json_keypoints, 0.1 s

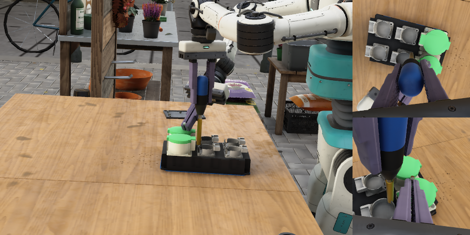R 484 135 867, 33 74 -59, 92 -40 1, 3. L 447 142 953, -4 4 -100, 88 47 -2, 36. Base. Camera 337 1789 1363, 10 -96 -27, -99 -12 6
{"right": {"points": [444.5, 46.3, 938.1, 473.1, 139.1, 866.7, 493.9, 130.0, 866.8]}, "left": {"points": [452.0, 137.5, 1072.9, 471.8, 155.5, 952.6, 422.2, 129.2, 953.6]}, "base": [0.0, 0.0, 0.000]}

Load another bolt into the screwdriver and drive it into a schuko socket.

{"right": {"points": [443.8, 45.3, 920.7, 472.6, 134.5, 845.1, 490.9, 126.4, 845.1]}, "left": {"points": [467.9, 144.6, 1080.5, 476.3, 156.0, 959.1, 435.6, 134.4, 963.1]}}
